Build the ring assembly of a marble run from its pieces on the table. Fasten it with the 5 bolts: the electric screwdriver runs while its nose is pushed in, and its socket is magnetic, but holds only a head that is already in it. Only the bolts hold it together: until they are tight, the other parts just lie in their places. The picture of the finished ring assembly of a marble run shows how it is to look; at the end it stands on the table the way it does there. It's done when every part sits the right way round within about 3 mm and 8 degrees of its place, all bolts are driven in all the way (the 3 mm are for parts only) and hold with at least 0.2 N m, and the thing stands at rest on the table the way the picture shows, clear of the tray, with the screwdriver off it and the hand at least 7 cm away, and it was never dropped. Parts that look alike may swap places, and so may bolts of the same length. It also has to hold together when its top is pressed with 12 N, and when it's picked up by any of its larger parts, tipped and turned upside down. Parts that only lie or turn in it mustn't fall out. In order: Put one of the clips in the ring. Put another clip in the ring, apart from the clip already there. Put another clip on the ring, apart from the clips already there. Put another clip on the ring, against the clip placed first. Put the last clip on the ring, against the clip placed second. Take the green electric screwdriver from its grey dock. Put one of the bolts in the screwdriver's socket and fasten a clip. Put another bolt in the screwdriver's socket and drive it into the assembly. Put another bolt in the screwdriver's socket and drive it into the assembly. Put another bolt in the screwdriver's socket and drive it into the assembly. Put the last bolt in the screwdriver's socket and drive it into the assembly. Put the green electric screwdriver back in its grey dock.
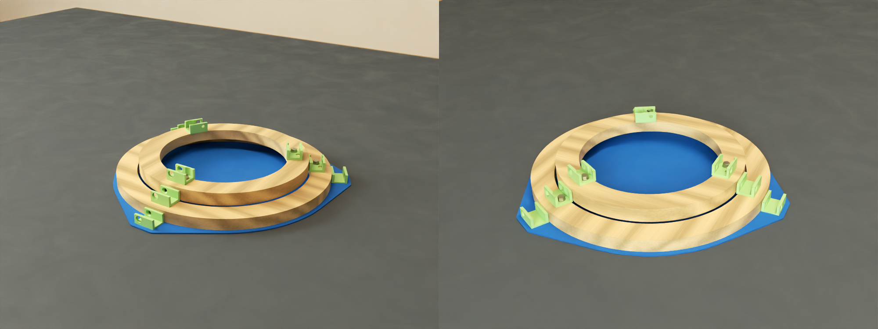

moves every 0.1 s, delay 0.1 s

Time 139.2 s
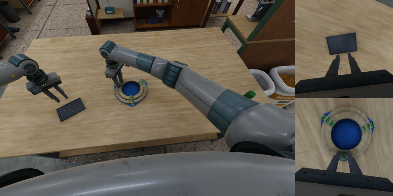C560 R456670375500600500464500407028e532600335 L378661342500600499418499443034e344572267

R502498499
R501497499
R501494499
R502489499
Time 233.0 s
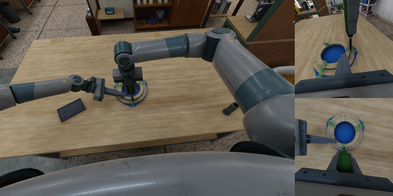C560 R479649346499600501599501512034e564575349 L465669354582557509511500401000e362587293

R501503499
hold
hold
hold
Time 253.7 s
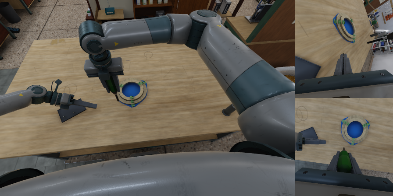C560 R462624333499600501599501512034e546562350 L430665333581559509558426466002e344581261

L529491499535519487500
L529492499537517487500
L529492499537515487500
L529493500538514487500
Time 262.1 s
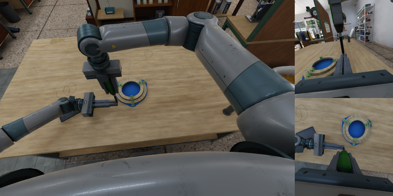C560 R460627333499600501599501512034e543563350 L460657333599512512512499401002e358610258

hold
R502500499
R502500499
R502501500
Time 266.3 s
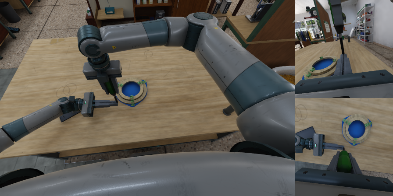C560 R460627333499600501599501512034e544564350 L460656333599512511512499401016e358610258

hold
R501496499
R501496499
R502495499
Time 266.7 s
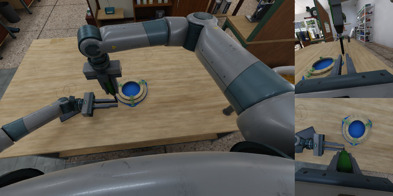C560 R460627333499600501599501512034e544563350 L460656333599512511512499401016e358610258

R502493498
R502492499
R502490499
R502488499
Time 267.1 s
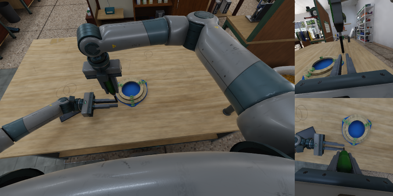C560 R460626333499600501599501512034e544562350 L460657333599512511512499401016e358611258

R502488499
R501488499
R500490499
R500492499
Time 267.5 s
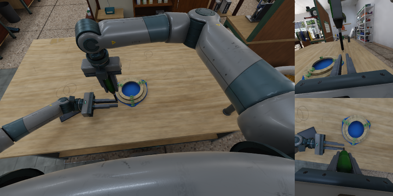C560 R460622333499600501599501512034e544560350 L460657333599512511512499401016e358611258

hold
hold
hold
hold
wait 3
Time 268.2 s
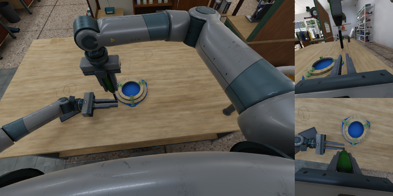C560 R460621333499600501599501512034e543560350 L460657333599512511512499401016e358611258

hold
hold
hold
hold
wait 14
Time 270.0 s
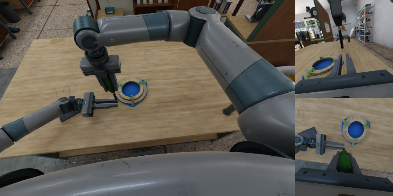C560 R460621333499600501599501512034e543560350 L460657333599512511512499401016e358611258

hold
hold
hold
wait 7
R501498500 L501499500500500500484
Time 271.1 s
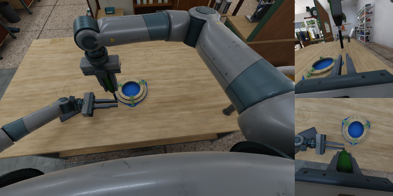C560 R460621333499600501599501512034e543560350 L460657333599512511512499401016e358611258

R501497502 L501499501500500501500
R501497506 L501499503499499503500
R500495514 L501500507499497506500
R499494522501500501500 L500502512498496509500
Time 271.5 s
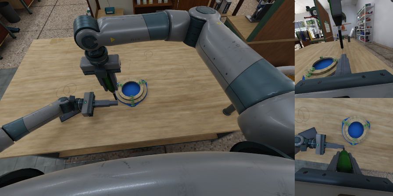C560 R460621334499600501599501512034e544559350 L460657334598514512512499401000e357609259

R499495531 L499504517496494512500
R500497540 L497506522495492516500
R501504546 L497506526495489518500
R500511549 L498505528495488519500
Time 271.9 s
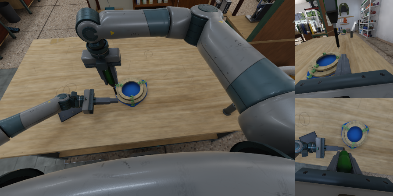C560 R460620345499600501599501512034e545558351 L460658340594528518519497402000e355603263

R500520548 L498504528495487518500
R500526546 L498503528496486518500
R501529541 L500505526497487515500
R502529536 L502506523498489513500e505455547
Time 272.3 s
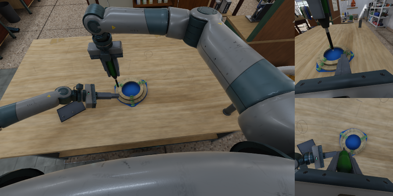C560 R459627361499600501599501512034e544562350 L459661349583548529535497406000e352590273

R501526528 L505509518499492509500
R500524521 L506511514499494507500
R500520513 L507513508
R500516506 L507512505
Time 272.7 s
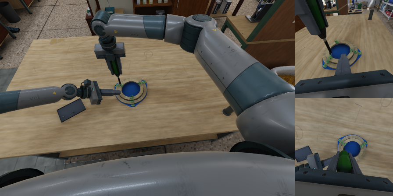C560 R459637370499600501599501512034e542566349 L460665356574557535543500410000e355581286

R500510503 L507509503
R500506501 L506506501
L504503500
hold
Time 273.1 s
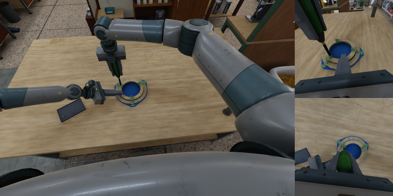C560 R458642372499600502599501512034e542568349 L462668357574558536544500410000e357582288

hold
hold
hold
hold
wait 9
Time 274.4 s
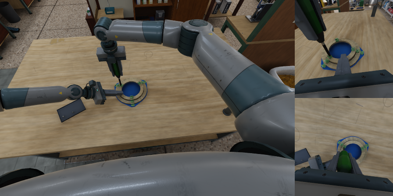C560 R459642372499600502599501512034e542568349 L462668357573558536544500410000e357582288

hold
hold
hold
hold
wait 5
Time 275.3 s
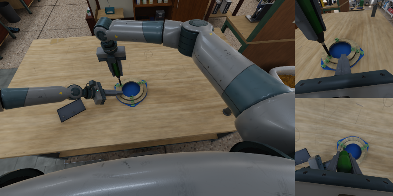C560 R459642372499600502599501512034e542568349 L462668357573558536544500410000e357582288

hold
hold
hold
hold
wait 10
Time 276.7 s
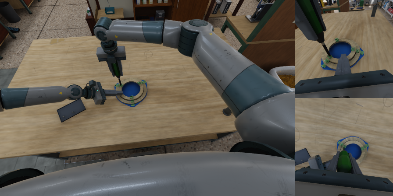C560 R459642372499600502599501512034e542568349 L462668357573558536544500410000e357582288

hold
hold
hold
hold
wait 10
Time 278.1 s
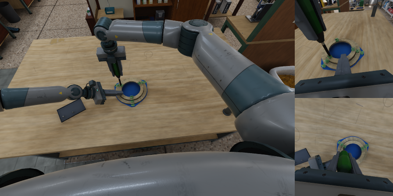C560 R459642372499600502599501512034e542568349 L462668357573558536544500410000e357582288

hold
hold
hold
hold
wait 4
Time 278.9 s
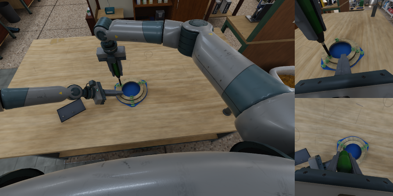C560 R459642372499600502599501512034e542568349 L462668357573558536544500410000e357582288

hold
hold
hold
hold
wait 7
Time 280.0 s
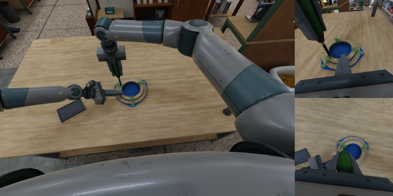C560 R459642372499600502599501512034e542568349 L462668357573558536544500410000e357582288

hold
hold
hold
hold
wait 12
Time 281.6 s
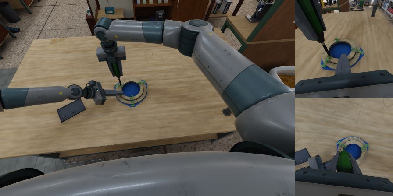C560 R459642372499600502599501512034e542568349 L462668357573558536544500410000e357582288

hold
hold
hold
hold
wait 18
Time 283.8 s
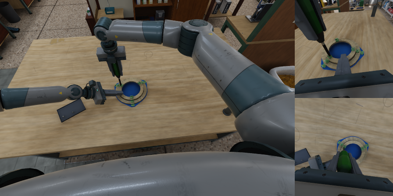C560 R459642372499600502599501512034e542568349 L462668357573558536544500410000e357582288

hold
hold
hold
hold
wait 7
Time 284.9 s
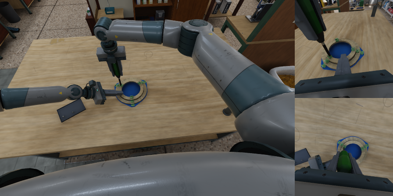C560 R459642372499600502599501512034e542568349 L462668357573558536544500410000e357582288

hold
hold
hold
hold
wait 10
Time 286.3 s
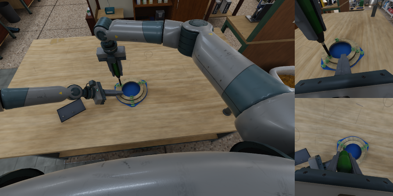C560 R459642372499600502599501512034e542568349 L462668357573558536544500410000e357582288

L502499499
R501498500 L502500499
R501499500 L502501499
R501500500 L502502499
R501501499 L501502499
R501501499
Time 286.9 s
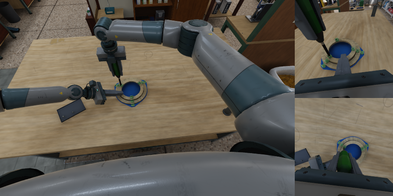C560 R458642372499600502599501512034e542568348 L462669357573558536544500410000e358583288

R501501499 L501501498
R501501499
R501501499 L502501499
R501501499
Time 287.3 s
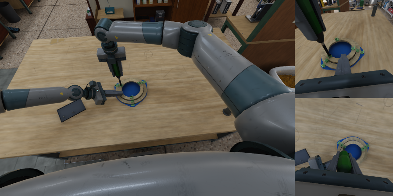C560 R458643372499600502599501512034e541569349 L462669357574557536544500410000e358584288

R501503500
R501504500 L501501499
R501504500
R501505499
